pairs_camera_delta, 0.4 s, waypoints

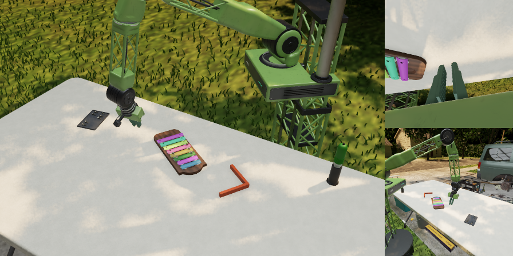R -250 -10 1815, 17 53 83, -91 -24 33, 14. Base. Camera 1123, 1 -81 -59

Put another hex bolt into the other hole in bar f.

position x=-64 y=-13 z=+18 rotation rx=+7.1 ry=+20.0 rz=+14.1 | base forward=+0 left=+0 turn_left=+0.0
